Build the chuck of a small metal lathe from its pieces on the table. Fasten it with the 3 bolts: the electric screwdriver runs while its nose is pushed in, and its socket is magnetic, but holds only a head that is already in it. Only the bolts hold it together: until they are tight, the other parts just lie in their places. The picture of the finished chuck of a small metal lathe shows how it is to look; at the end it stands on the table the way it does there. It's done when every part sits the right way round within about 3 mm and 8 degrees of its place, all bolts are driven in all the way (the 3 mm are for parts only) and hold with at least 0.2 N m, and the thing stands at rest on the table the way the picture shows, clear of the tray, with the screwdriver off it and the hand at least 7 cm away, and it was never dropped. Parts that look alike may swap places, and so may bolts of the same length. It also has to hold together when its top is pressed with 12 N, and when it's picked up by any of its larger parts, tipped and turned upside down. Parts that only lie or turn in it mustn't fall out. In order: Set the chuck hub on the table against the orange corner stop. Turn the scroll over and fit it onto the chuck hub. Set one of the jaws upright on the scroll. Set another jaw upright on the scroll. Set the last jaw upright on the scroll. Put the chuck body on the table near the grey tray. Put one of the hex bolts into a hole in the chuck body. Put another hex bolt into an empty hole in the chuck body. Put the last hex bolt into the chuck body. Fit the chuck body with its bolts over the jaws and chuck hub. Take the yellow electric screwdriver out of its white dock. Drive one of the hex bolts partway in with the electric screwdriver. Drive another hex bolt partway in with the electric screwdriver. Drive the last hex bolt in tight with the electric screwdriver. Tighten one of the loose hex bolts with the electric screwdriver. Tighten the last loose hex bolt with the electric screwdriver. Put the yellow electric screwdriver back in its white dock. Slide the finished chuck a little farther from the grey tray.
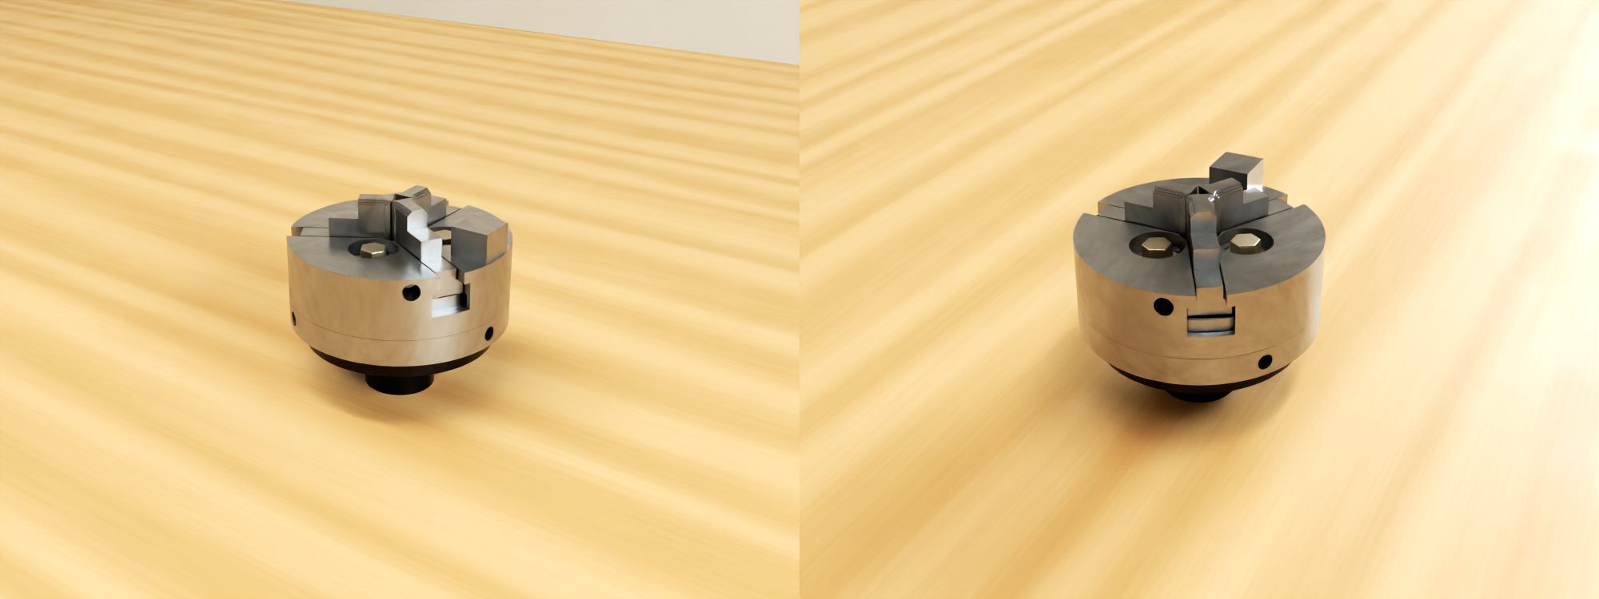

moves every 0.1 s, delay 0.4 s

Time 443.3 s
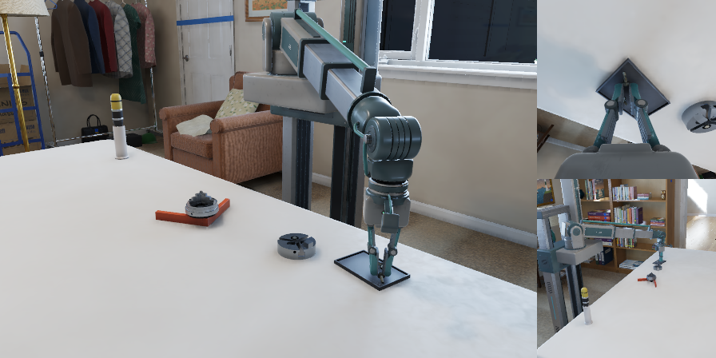C518 R548592419500600499401501515008e543530443

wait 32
R500497500
R499491501
R497485502501502499500
R493480504503506496500
R489481506506511493500
R484484509508516491500
R482488511509518490500
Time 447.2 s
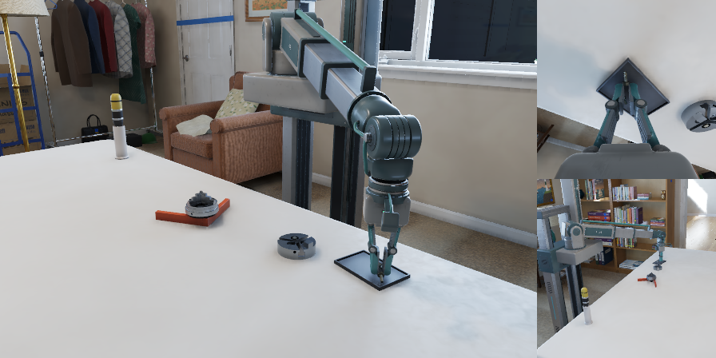C518 R547591419500600499401501515007e543528443

R482490512509519490500
R482491511509518490500
R482492511510518489500
R481492510510518489500
R481493510510518489500
